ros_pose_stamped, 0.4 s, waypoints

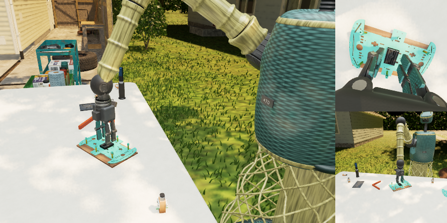R 719 -321 62, -1 0 -100, -56 83 0, 45. Base. Camera 750 661 599, -27 -88 -40, -96 28 3
pose: {position: {x: 0.7188, y: -0.3209, z: 0.0620}, orientation: {x: 0.294, y: -0.956, z: -0.001, w: 0.004}}
gripper: {position: 0.0453}
base: {forward: 0.0000, left: 0.0000, turn_left: 0.000}

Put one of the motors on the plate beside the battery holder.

pose: {position: {x: 0.7185, y: -0.3206, z: 0.1004}, orientation: {x: 0.294, y: -0.956, z: -0.002, w: 0.005}}
